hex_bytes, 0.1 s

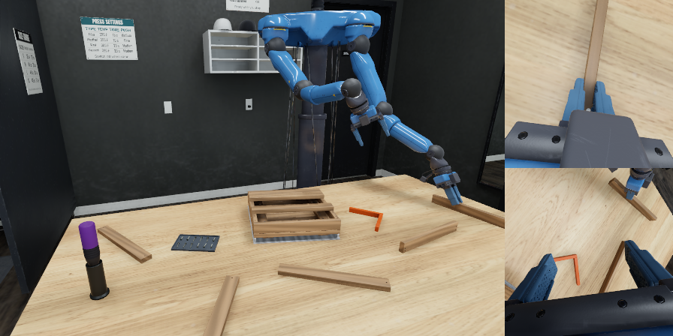R 489 243 1188, 50 87 3, 82 -46 -35, 94. L 863 517 1164, 27 82 -51, -88 0 -47, 16. Base. Camera 1317, 0 30 95, 100 1 0

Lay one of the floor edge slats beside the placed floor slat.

800800800800800800000800800800800800800FEE800800800
